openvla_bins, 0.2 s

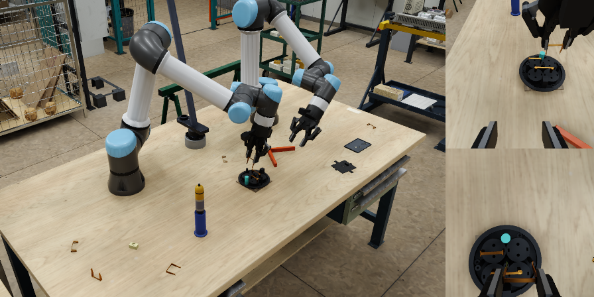R 122 27 1766, -24 86 46, -63 -49 60, 35. L 312 -37 1811, -51 86 -2, -68 -39 62, 48. Camera 1067, 0 -85 -52

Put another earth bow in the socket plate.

124 138 133 123 125 134 79 128 128 128 128 128 128 142
